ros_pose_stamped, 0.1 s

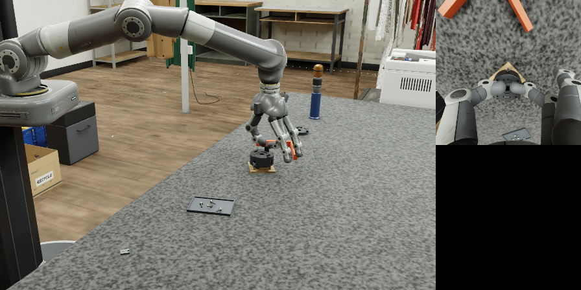R 805 36 828, 0 0 -100, 81 -59 0, 6, tips 0 -17 158, 30 98 175, 0 13 160, -30 97 175. Base. Camera 798 -1292 1339, -10 93 -36, 99 11 0
pose: {position: {x: 0.8048, y: 0.0356, z: 0.8280}, orientation: {x: 0.891, y: 0.454, z: 0.001, w: 0.001}}
gripper: {position: 0.0064}
thumb: {thumb_x: 0.0000, thumb_y: -0.0169, thumb_z: 0.1578}
index: {index_x: 0.0303, index_y: 0.0976, index_z: 0.1749}
middle: {middle_x: 0.0000, middle_y: 0.0128, middle_z: 0.1598}
ring: {ring_x: -0.0303, ring_y: 0.0970, ring_z: 0.1752}
base: {forward: 0.0000, left: 0.0000, turn_left: 0.000}

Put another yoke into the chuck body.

pose: {position: {x: 0.8062, y: 0.0378, z: 0.8343}, orientation: {x: 0.891, y: 0.455, z: 0.001, w: 0.001}}
gripper: {position: 0.0000}
thumb: {thumb_x: 0.0000, thumb_y: -0.0139, thumb_z: 0.1564}
index: {index_x: 0.0303, index_y: 0.0986, index_z: 0.1744}
middle: {middle_x: 0.0000, middle_y: 0.0084, middle_z: 0.1577}
ring: {ring_x: -0.0303, ring_y: 0.0992, ring_z: 0.1744}
